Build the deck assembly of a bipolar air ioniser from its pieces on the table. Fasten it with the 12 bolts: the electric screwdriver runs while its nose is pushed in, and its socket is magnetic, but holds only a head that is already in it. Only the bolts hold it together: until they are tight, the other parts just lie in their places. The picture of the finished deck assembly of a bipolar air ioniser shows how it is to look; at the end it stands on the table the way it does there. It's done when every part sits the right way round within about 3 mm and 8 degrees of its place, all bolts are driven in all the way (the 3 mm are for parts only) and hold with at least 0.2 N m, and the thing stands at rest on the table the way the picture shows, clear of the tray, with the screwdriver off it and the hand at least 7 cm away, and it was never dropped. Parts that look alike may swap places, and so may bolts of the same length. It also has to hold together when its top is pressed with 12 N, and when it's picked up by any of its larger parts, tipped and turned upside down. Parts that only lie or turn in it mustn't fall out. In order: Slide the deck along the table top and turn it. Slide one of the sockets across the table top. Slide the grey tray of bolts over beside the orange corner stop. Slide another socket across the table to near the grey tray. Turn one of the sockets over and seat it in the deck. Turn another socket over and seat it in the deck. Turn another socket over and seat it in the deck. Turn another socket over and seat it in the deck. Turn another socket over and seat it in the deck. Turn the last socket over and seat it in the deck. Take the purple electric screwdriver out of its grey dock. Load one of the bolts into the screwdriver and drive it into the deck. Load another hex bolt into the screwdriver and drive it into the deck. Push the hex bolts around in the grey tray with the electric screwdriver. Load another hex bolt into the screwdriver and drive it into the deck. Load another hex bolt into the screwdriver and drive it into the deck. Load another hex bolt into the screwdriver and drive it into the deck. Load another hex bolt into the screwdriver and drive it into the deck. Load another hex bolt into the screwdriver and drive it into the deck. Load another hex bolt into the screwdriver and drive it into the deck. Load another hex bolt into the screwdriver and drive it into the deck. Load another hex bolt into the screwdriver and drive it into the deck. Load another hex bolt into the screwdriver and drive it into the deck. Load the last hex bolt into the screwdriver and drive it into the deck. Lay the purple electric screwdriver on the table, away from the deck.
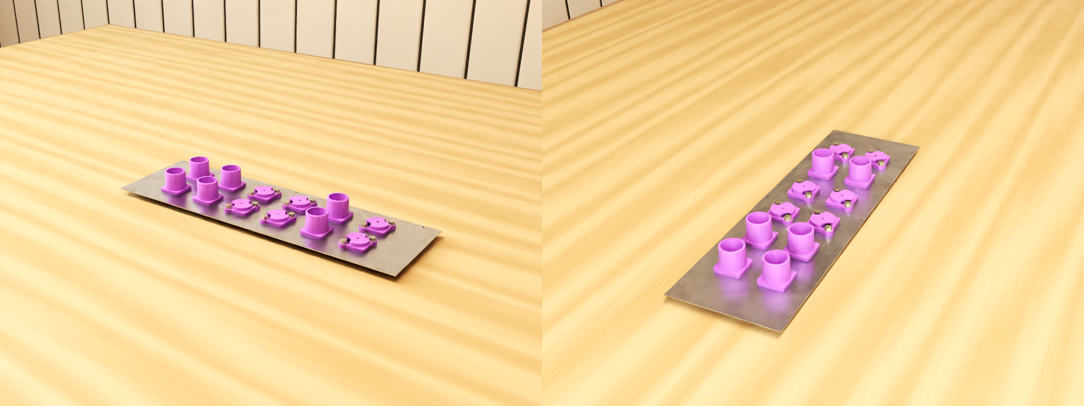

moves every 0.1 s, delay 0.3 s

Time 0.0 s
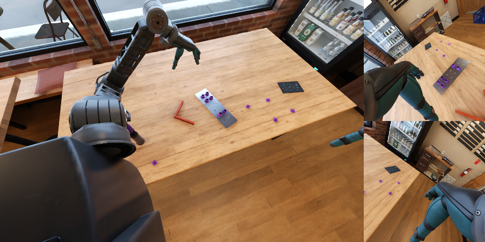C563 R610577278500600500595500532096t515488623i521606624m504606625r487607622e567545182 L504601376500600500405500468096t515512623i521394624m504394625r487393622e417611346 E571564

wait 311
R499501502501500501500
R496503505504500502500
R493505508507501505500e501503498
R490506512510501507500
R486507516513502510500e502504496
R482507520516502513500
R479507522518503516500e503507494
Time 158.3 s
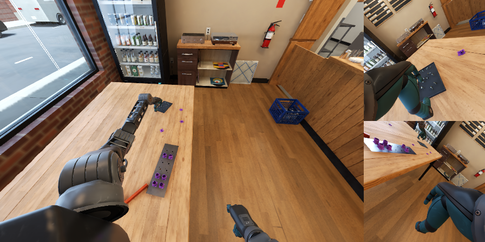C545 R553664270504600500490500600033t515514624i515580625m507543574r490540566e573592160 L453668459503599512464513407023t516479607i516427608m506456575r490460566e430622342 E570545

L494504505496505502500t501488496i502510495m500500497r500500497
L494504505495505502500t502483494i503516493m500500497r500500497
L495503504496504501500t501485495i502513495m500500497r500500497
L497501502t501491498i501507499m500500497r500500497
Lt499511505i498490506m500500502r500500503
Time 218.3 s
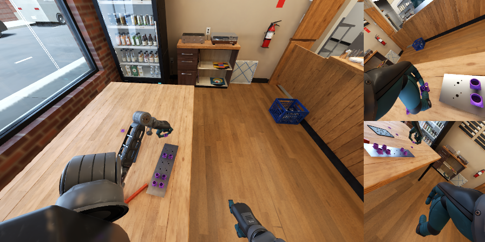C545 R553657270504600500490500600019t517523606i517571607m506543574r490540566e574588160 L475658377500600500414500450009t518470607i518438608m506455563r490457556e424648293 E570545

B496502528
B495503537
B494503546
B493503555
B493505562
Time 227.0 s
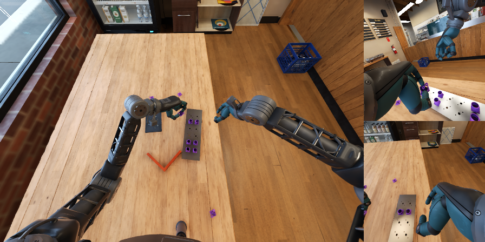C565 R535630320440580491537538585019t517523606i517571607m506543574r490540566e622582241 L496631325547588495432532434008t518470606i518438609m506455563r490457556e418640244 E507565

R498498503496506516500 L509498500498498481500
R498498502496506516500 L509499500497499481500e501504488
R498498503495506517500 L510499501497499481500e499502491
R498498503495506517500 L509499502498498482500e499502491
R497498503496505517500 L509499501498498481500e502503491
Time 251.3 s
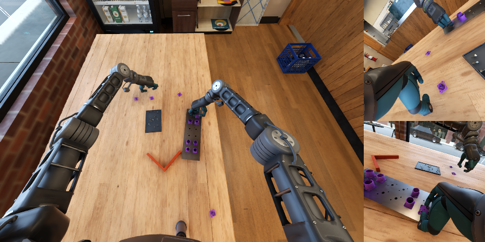C565 R519668339501595469401505510011t517528606i518565607m506543568r490541560e566595274 L445662381496599514405500470019t517477606i517429608m506457574r490460566e405600284 E507565

R501480507m500500503 L503515494499501500500
R501482507i500502500m500500502r500500502 L501511499
R500491504 L500506501500500500500
Rr500500501
L500500499
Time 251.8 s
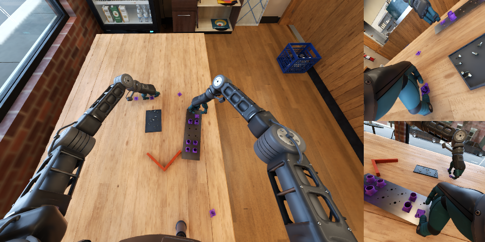C565 R519660341502595469401505510019t516523606i517571607m506543573r490540565e568591276 L446670375496599513404500471019t517477606i517429608m506457574r490460566e402605280 E507565

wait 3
L500501500
hold
L500501500
L500502500t500497500i500503500
Lt500488500i501511500
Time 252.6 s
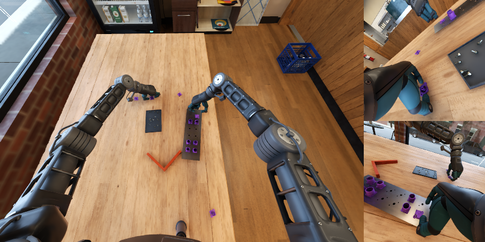C565 R519660342502595469401505510019t516523606i517571607m506543574r490540566e568591276 L446671375496599513404500471019t517477606i517429607m506457574r490460566e402606280 E507565

Li501511501
Li501504501
Lt500504499i500500499
L499502499t501502498i501503498m500500498r500499498
Lt501501498m500500497r500500497
Lt501497499i501504499m500500497r500500497
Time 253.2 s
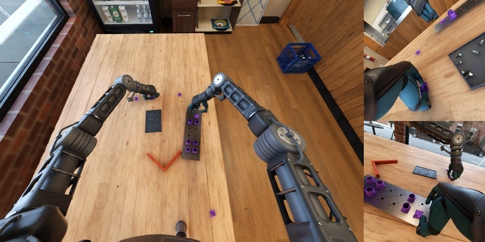C565 R519660342502595469401505510019t516523606i517571607m506543574r490540566e568591276 L446671375496599513404500471008t517469607i518436608m506457574r490460566e402606280 E507565

Lt500496499i500504499m500500497r500500497
Lm500500497r500500497
Lt500497499i500505499m500500497r500500497
Lm500500497r500499497e506511497
Re501497501 Lm500500497r500499497
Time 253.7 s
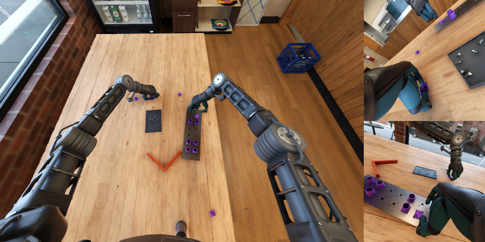C565 R519660342502595469401505510019t516523606i517571607m506543574r490540566e568591276 L446671375496599513404500471008t517470606i518438607m506457570r490459562e402606280 E507565

Lm500500497
Lm500500497r500499498
Lm500499498
Lr500499499
Lm500499499r500499499
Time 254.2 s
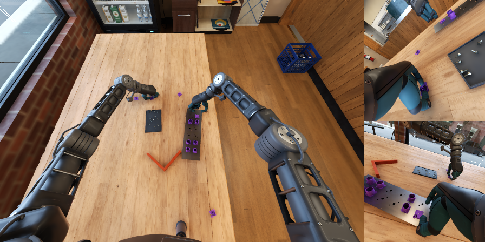C565 R519659342502595469401505510019t516523606i517571607m506543574r490540566e568590276 L446671375496599513404500471008t518470606i518437608m506457565r490459557e403608279 E507565

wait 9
Li501506497
hold
hold
hold
hold
hold
Lt499499499
hold
hold
hold
hold
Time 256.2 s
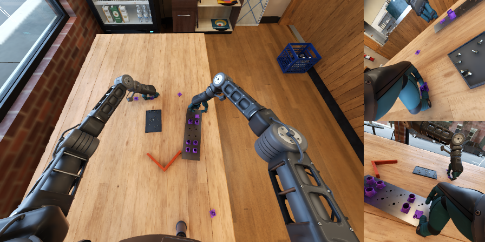C565 R519660342502595469401505510019t516523606i517571607m506543574r490540566e568590276 L446671375496599513404500471008t517470606i518438607m506455563r490457556e404608279 E507565

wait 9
R502498498501504499500 L500495500
R505494495502511498500 L500484500
R510491492502517498500 L504474496500499500500t500498499
R510490491502519498500 L510470490499498499500
R508491490503519497500e542488485 L516474482498497499500
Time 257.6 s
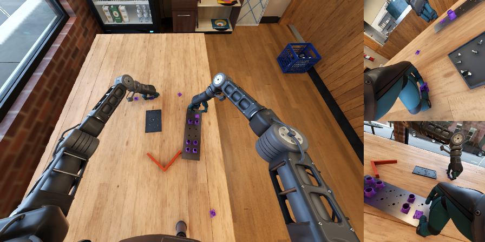C565 R520659341501595470402506517019t516523606i517571607m506543574r490540566e576590274 L446668375496599513404500471009t517470606i518438607m506455563r490457556e402607279 E507565

R507491489503518498500 L520480476498495499500
R508490490502518498500 L523485473498494499500
R508490491502518498500 L524486472498494499500
R507490492503518497500 L524486472498495499500i501505498
R507490491502519497500e520480489 L523486473498495499500
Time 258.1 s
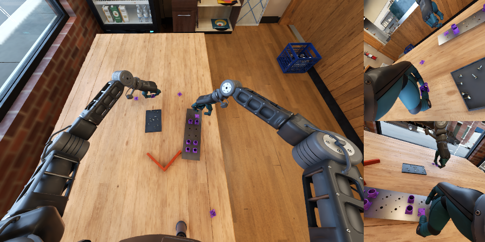C565 R524653336496597475412509547019t516523606i517571607m506543574r490540566e598583266 L453656366496599511406500465009t517470607i518438607m506455563r490457556e393608274 E507565

R507491490502519498500 L523486473498494498500
R507491490502518498500 L523486474498494498500
R507491490502518497500 L524486473497495499500
R508491491502519497500 L524486472497495499500
R508491492503519497500 L525485471498494499500
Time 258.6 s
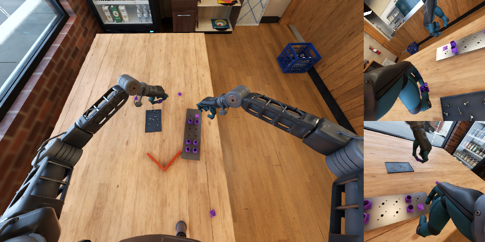C565 R528648331493598481434510575019t516523606i517571607m506543574r490540566e608574259 L466648351497600508411501455009t517470607i518438607m506455563r490457556e389609270 E507565

R507491491503518497500 L524486471498494498500e501500499
R507492490502518497500 L524486473497495496500
R507491491502519497500 L523487477497495493500
R507490491502519497500 L521489481497495490500
R507490490502519498500e503495497 L518490485496496487500
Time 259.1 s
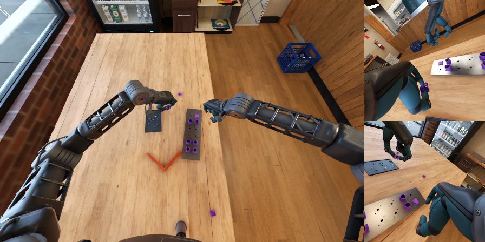C565 R532643326494599489464508593019t516523606i517571607m506543574r490540566e614569254 L479640336500600503416501445009t517470607i518438607m506455563r490457556e389610269 E507565

R506490491501518499500 L515491490497497486500
R506490492500518500500 L512493493497498487500
R505490493499518502500 L510494494498498487500
R505491495498518505500 L510495496498498486500
R504492496497516508500 L509496498498498486500
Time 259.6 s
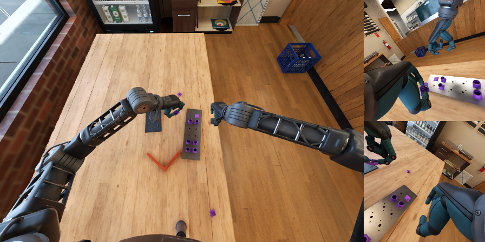C565 R536638322494600494498506600019t516523606i517571607m506543574r490540566e615568253 L490635327520598498422515439009t517470607i518438607m506455563r490457556e389615265 E507565

R503492497496515510500 L509497498498498486500
R503493498496513512500 L508498499498498486500
R501494500495511514500 L507498499498499486500
R500495501495510515500e507500491 L507498500498499486500
R499496502495509516500 L507498500498499486500
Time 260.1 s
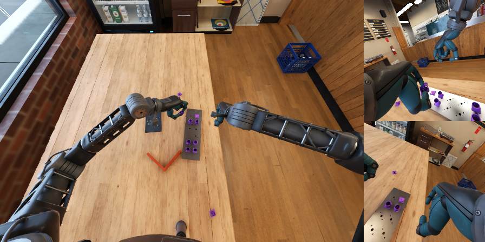C565 R537633319478597493528513595019t516523606i517571607m506543574r490540566e618569249 L496632325545589495431531435009t517470607i518438607m506455563r490457556e389620258 E507565

R499496502495508516500 L507498500498499486500
R499496503495507517500 L506498500498499487500
R499497503495506517500 L506500500498499487500
R499498503496506517500 L506500501498499486500
R499498503496506517500 L507499501498499486500
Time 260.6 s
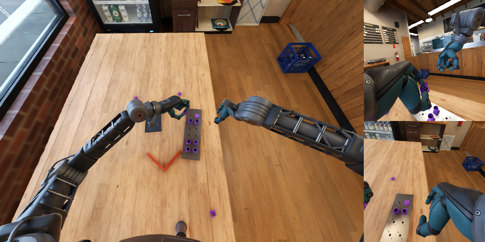C565 R540631316450586491538531587019t516523606i517571607m506543574r490540566e625571240 L505630321566574493442545433009t517470607i518438607m506455563r490457556e393626249 E507565

R499498503495506518500 L507499501498498486500i501504499
R498498503495505518500 L507499501498498486500
R498498502496506517500e504504492 L507500500498499486500
R498498502496506517500 L508499500499499486500e523515484
R498498503495506517500 L508500500499499486500
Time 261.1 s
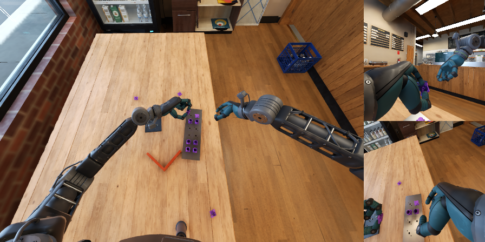C565 R538629318424564492534551579019t516523606i517571607m506543574r490540566e628575234 L509629322583555492457556429009t517470607i518438607m506455563r490457556e399634243 E507565

R497499503495506517500 L507500500498498486500
R496499502495506517500 L507500500498498486500
R494498502495506518500 L508499500498499487500
R492498502496506518500 L508499501498499487500
R487499502496505516500 L508499501498499486500e526506490
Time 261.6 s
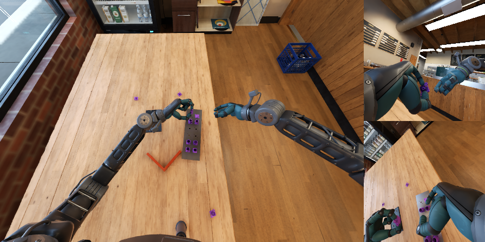C565 R532626323407536496523567571019t516523606i517571607m506543574r490540566e626578235 L510627325595531493474563426009t517470607i519438608m506455563r490457556e410641237 E507565

R481500501497504513500 L509500500498499486500
R476501501498503509500 L508499501499499486500e528504492
R476501501 L509499501499499486500
R481501500 L507499501498499490500
L503499500499499495500
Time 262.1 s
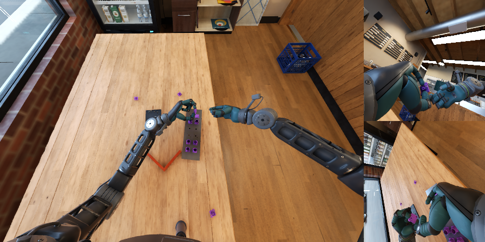C565 R524625325400508504509576564019t516523606i517571607m506543574r490540566e624584236 L514626326600505494492564424009t517470607i519438608m506455563r490457556e426645231 E507565

R498500500 L500500500
hold
hold
hold
hold
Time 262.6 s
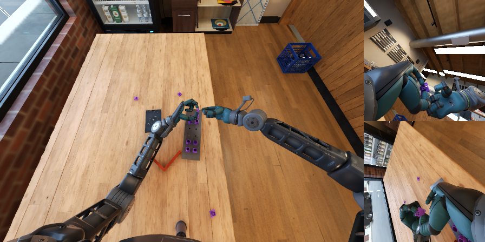C565 R518625325400507504508577564019t516523606i517571607m506543574r490540566e622584239 L516625326600493496501564423009t517470607i519438608m506455563r490457556e432645230 E507565

hold
hold
Lt500497498
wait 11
Lt501497498
hold
hold
hold
hold
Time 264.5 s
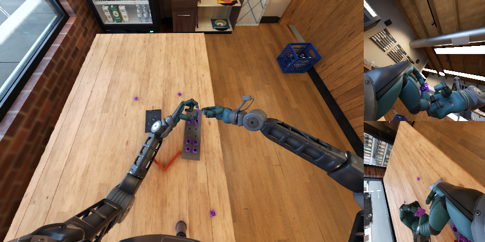C565 R518625325400507504508577564019t516523606i517571607m506543574r490540566e622584239 L516625326600493496501564423009t518470607i519438608m506455563r490457556e432645230 E507565

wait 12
R498500500500500499500t500501500i500499500
R492500501502498497500t500503499i500497499m500500498r500500498
R487500501503496495500m500500497r500500497 Lt499497498
R486500501m500500497r500500497
R490500500t500502500i500499500m500500497r500500497
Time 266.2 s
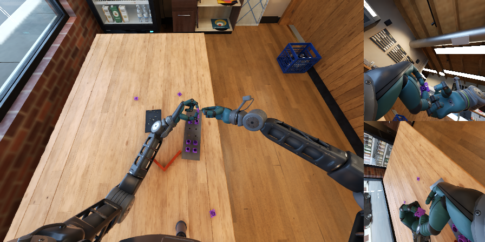C565 R517625325400509503509576565018t516524606i517570607m506543573r490540565e622584240 L517625326600493496501564423009t518470607i519438608m506455563r490457556e432645230 E507565

R495501499i500499500m500500497
Rt501501500i500498500r500501498
Rt501499501i500501501m500500505r500500505
Rt501504501i500496501
hold
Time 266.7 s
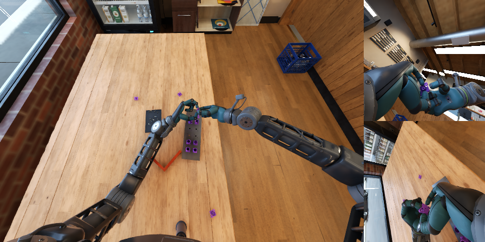C565 R513625325401512501509574566013t517527605i517567607m506543568r490541561e620583243 L517625326600493496501564423009t517470607i519438608m506455563r490457556e432645230 E507565

Ri500495500r500500501
Ri500501500 Lt500498498
Rt500500499i501498499m500500499r500500499
Ri501497499m500500497r500500497
Rt500501499i501496499
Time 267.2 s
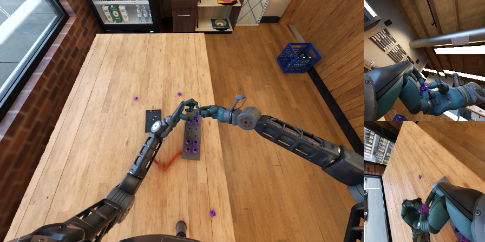C565 R513625325401512501509574566009t518530607i518565608m507543574r490540566e620583243 L516625326600493496501564423009t517470607i519438608m506455563r490457556e432645230 E507565

Rm500500497r500500497
Rt500502499i500497499m500500497r500500497
Rm500500497
Rr500501498
hold
Rt500501500m500501499
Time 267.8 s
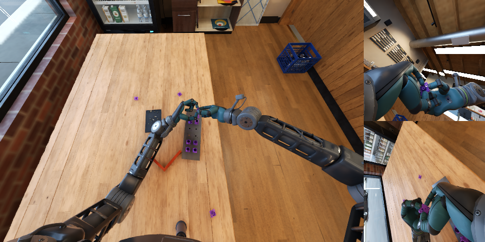C565 R513625325401512501509574566008t518530606i518564608m507543568r490541560e620583243 L516625326600493496501564423009t518470607i519438608m506455563r490457556e432645230 E507565

hold
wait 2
Lt500499499i500502499
Lt500501500i500501500
Lt500502500i500498500
Lt500504500i500496500
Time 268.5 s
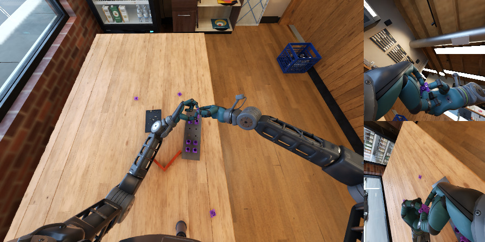C565 R513625325401512501509574566009t518530606i518564608m507544567r490541560e620583243 L516625326600493496501564423009t518470607i518438608m506455563r490457556e432645230 E507565

Lt499507502i499493500m500501503r500501502
Rt500502499i500497499 Lt499504500i499494500m500501506r500502506
Li499497500m500500506r500502508
Lm500500506r500502506
Lt500499499m500500505r500501504
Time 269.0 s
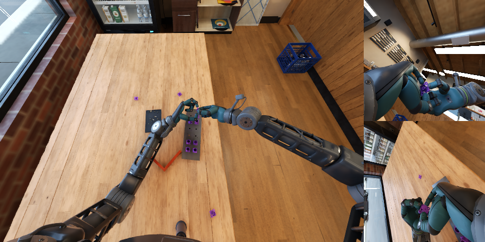C565 R512625325401512501509574566009t518530606i518563608m507544567r490541560e620583243 L517625326600493496501564423018t517477608i518431608m506456566r490458558e432645230 E507565

Lm500500504
R507499500501500499500 L493501500500500501500r500500502
R520498499501499497500 L481502500500501503500
R524498498502497492500 L475502500501501507500m500500501
R518500498503496487500 L479501500502501513500
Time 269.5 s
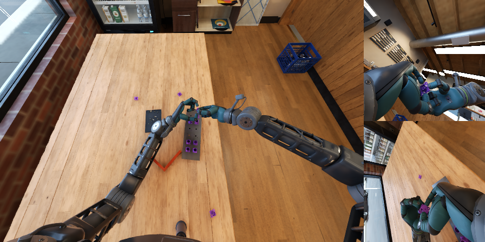C565 R514625325401512501510574567009t518530606i518563608m507544567r490541560e620583243 L515625326600493496501564423018t517476606i517430608m506456573r490460565e431645229 E507565

R510500499505495484500 L486501500502501517500
R506501500505494483500 L490500501502502518500
R504502499505494483500e498486508 L493500500502502518500e457485520
R505501498505495482500t501502499 L494501499502502517500
R505501498504495482500 L493501499503501517500
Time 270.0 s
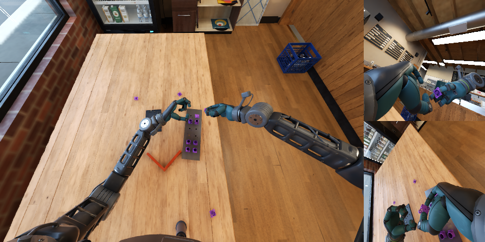C565 R522626324407535495521566572009t518530606i518563608m507544567r490541560e623578241 L506627326598518494483564425017t517476606i517430608m506456574r490460566e413643234 E507565

R504502498504494483500 L493501499503501518500
R503502498505494483500 L493501499502502518500e462469526
R504502497505494482500 L493501499502502518500
R504503497504494482500t500502499 L493500499502502517500
R503503497504494483500 L494500499502501517500
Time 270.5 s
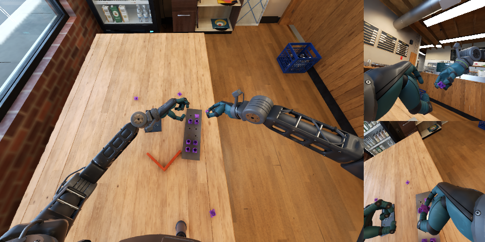C565 R526628322424564491532550580009t518530606i518563608m507544567r490541560e621572245 L502629325587549493461558429017t517476606i517430608m506456574r490460566e391630246 E507565

R503502497505494483500 L494501499502501518500
R503503497505494483500 L494501499503502518500
R502504498505494483500e492490511 L494502499502502518500
R502505498505493484500 L495503499502501518500
R502505499505491484500 L495502500502500517500
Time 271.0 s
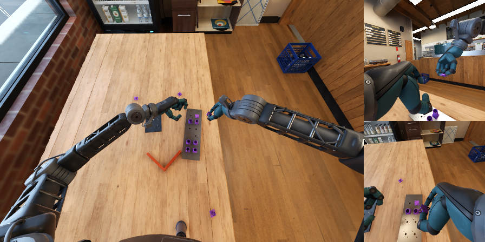C565 R528630321449586490536531588009t518530607i518563608m507544567r490541560e618568250 L497630325566575493442545432017t517475606i517430608m506456574r490460566e382616256 E507565

R501506499505490484500 L495504500502500518500
R499505499506490486500 L494503501501499518500
R499506500506489487500 L494504503501498518500
R498507501505487488500 L495505506501496517500
R497508503504486489500e493496507 L495507508501494517500
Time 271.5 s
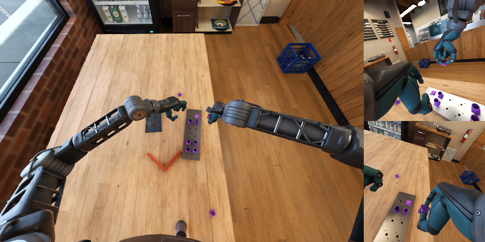C565 R530635320478597494527512595009t518530607i518563608m507544567r490541560e613566255 L493634325537593496430525433017t517475606i517430608m506456574r490460566e383611263 E507565

R496509504504485491500 L495508511500491515500e513498516
R494510505504483493500e495498504 L495509515500488512500
R494512505502482495500 L495512516499485509500e514507513
R492509507502482498500e498498502 L497509519500484505500
R492512507501482499500 L497512519500483502500
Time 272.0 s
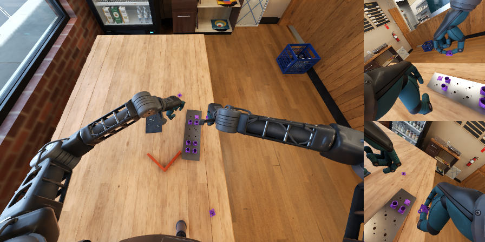C565 R536645321498600499500501600009t518530607i518563608m507544567r490541560e616571258 L495644329510600499436506423017t517475606i517430608m506456574r490460566e397614268 E507565

R491507508500481500500 L498508519500483500500
R492511508500481500500 L497511520500482499500
R492510509500482501500 L497510521500482498500
R491511509500482501500 L498510520500483498500
R491510509500481500500 L497510519500483498500
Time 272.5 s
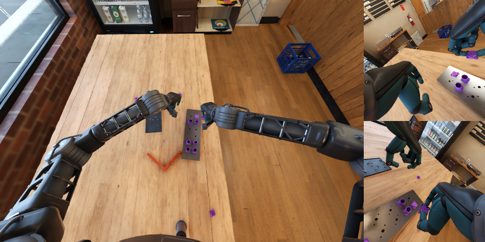C565 R525645326501600500466500594009t518530607i518563608m507544567r490541560e608566260 L487644341506600501463503407017t517475606i517430608m506456574r490460566e397613272 E507565

R492510508500481500500 L497510519500482498500e514508505
R492509508500482500500e488495509 L498511519500482498500
R492510508500482500500 L499510520501482498500e518505505
R491509510501481501500 L499509521501483498500
R491512508500481501500 L498512520500483498500t500501500i500499500
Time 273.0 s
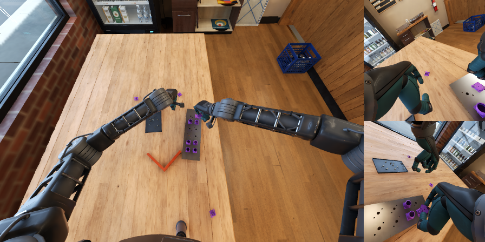C565 R520650330501600500436501577009t518530607i518563608m507544567r490541560e603565264 L486649352510599502496503400017t517475606i517430608m506456574r490460566e405615274 E507565

R491508508500481500500t499502498 L498509520500482498500
R491510508500481500500 L498511520500482498500
R492510509500481500500t499502499 L498510520500482498500
R491510508500481500500 L498510520500482498500t500501500
R491510508501481500500t500502499 L498509520500483498500
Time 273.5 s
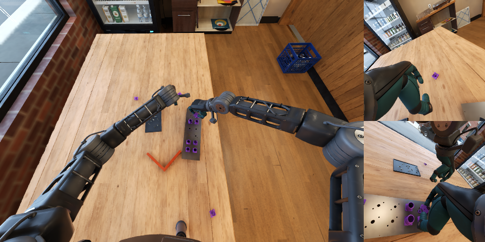C565 R515656336500600500412500547008t518530606i518563608m507544567r490541560e597572268 L485655364513599506532502405019t517476606i517429608m506456574r490460566e417617277 E507565

R492510509501481500500 L498509520500483498500
R492510509500482500500e475516509 L498510519500483499500
R494508506500486500500 L499507514501487499500
R497503503
L500501500500499500500
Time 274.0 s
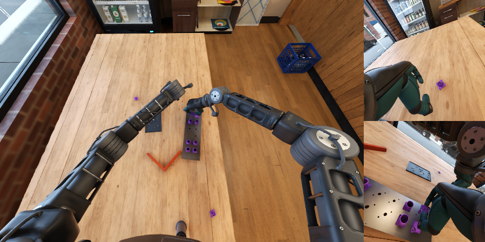C565 R511661340500600500402500517008t517530606i518563608m507544567r490541560e586584272 L484660374514599509558500419019t517477606i517429608m506456574r490460566e431614280 E507565

L500501499
hold
hold
hold
hold
